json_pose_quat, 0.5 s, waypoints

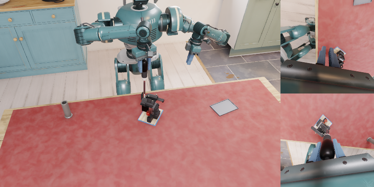R 448 -47 363, 0 0 -100, 34 -94 0, 34. L 300 246 264, 4 -19 -98, 99 -10 6, 11. Base. Camera 1342 -214 1029, -73 12 -68, 17 99 -1
{"right": {"position": [0.448, -0.047, 0.363], "rotation": [0.002, -0.985, -0.174, 0.001], "gripper": 0.034}, "left": {"position": [0.300, 0.246, 0.264], "rotation": [0.085, 0.741, 0.664, -0.051], "gripper": 0.011}, "base": [0.000, 0.000, 0.000]}

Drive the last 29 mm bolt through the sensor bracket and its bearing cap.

{"right": {"position": [0.447, -0.047, 0.331], "rotation": [0.000, -0.985, -0.173, -0.002], "gripper": 0.000}, "left": {"position": [0.286, 0.269, 0.273], "rotation": [0.000, 0.766, 0.643, 0.000]}, "base": [0.000, 0.001, 0.000]}
